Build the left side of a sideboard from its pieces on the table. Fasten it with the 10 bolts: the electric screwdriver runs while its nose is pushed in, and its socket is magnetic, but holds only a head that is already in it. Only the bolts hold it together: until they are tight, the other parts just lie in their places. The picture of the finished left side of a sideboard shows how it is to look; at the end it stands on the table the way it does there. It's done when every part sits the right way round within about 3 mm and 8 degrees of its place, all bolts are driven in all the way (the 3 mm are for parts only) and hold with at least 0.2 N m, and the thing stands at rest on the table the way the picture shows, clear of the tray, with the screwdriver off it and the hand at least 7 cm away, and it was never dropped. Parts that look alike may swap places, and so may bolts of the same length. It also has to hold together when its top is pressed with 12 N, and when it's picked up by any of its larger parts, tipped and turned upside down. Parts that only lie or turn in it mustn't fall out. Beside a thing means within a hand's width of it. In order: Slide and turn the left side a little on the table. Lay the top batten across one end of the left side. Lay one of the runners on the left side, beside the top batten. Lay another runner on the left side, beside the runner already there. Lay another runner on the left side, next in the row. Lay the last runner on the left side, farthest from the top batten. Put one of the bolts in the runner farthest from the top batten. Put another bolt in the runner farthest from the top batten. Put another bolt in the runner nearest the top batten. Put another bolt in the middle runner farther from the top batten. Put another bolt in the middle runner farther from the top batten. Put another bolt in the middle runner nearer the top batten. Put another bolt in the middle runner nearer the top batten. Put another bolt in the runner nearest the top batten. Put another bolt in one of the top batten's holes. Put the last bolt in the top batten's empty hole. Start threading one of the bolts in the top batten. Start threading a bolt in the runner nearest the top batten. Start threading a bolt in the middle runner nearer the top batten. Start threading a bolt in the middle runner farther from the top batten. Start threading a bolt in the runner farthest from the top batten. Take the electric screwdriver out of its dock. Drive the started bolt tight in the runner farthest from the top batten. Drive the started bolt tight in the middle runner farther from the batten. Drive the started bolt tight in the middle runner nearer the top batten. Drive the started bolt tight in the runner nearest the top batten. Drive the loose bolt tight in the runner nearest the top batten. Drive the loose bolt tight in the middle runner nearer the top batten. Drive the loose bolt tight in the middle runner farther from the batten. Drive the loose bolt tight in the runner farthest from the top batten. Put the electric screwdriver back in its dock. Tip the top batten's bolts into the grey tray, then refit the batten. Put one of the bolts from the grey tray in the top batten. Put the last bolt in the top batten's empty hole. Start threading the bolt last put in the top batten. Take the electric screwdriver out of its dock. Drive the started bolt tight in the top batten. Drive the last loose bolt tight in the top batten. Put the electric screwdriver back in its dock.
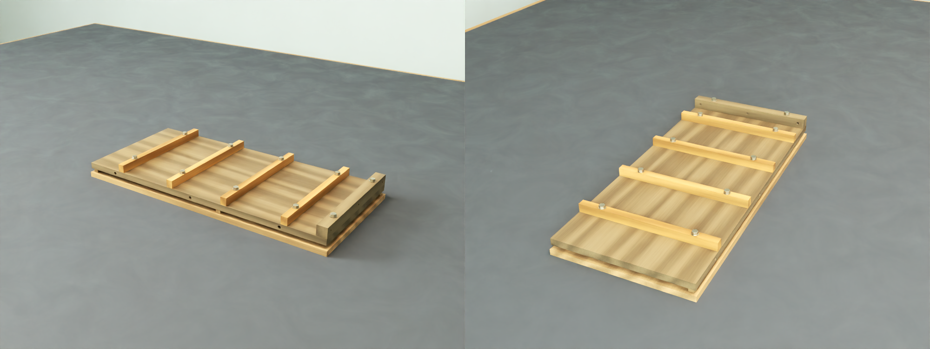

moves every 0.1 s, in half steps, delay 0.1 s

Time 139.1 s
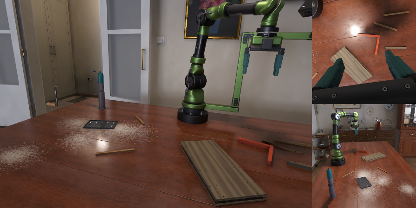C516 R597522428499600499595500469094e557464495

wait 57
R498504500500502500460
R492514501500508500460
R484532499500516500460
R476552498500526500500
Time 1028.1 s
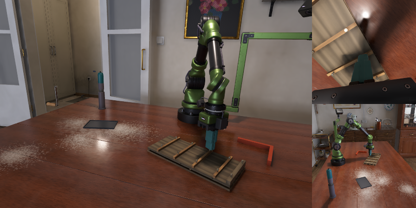C516 R549585400500600499575501566000e550477459

R500500500500400500500
R500500500500400500500
R500500500500400500500
R500502500500426500500
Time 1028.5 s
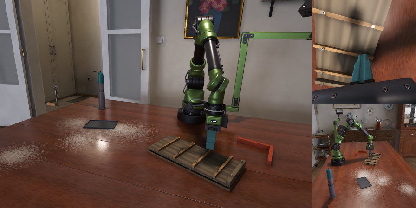C516 R549585400500600500509500600000e545477459

R500506498500468500500
R500506498500492500500
R500504500500500500500
R500502500500528500500
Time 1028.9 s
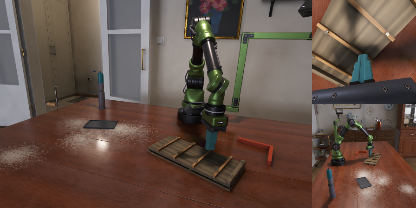C516 R549586400500600500484500599000e544478458

R500502502500568500500
R500502502500594500500
R500502502500600500500
R502502502500600500500
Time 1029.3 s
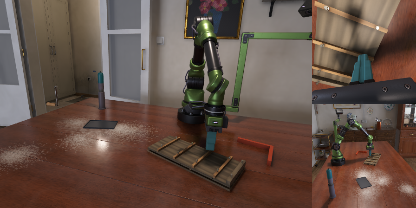C516 R549586400500600499537501593000e548477458

R502502500502600498500
R500502500502600498500
R500502500500600500500
R500502500500600500500e533502499
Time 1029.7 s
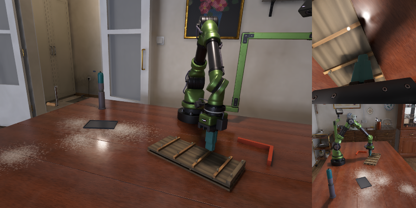C516 R549586400500600499591500542000e553477458

R500502500500602500500
R500502500500600500500
R502502502500600500500
R502502502500600500500
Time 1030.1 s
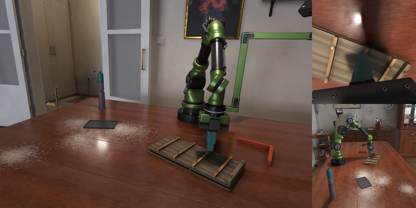C516 R549586400500600499594500467000e559477458

R502502502500600500500
R500502500500600500500
R500502500500600500500
R500502500500600500500
